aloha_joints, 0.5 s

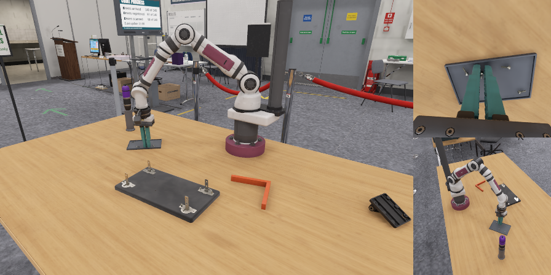R joints 51 48 96 -20 42 93, 252 -349 776, -8 -5 -100, 52 -85 0, 6. Camera 907 504 1232, -73 -57 -38, -62 79 0
[0.894, 0.842, 1.675, -0.347, 0.740, 1.628, 0.08]

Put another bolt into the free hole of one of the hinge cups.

[0.904, 0.768, 1.671, -0.245, 0.846, 1.445, 0.00]
